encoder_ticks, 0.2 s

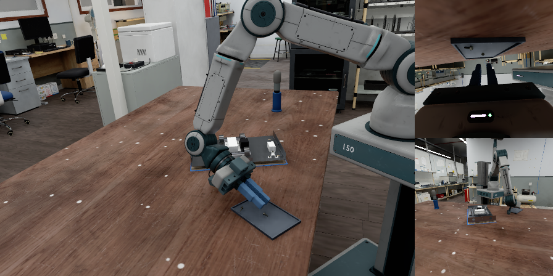R joints 40 63 9 95 31 76 20, 447 -96 42, -22 85 -47, -97 -25 0, 12. Torso joints 524. Base. Camera 864 394 497, -45 -80 -40, -85 52 -7
2499,2763,2146,3132,2398,2911,2280,12,524,0,0,2048

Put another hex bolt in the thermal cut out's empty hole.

2498,2782,2144,3123,2397,2902,2274,12,524,0,0,2048
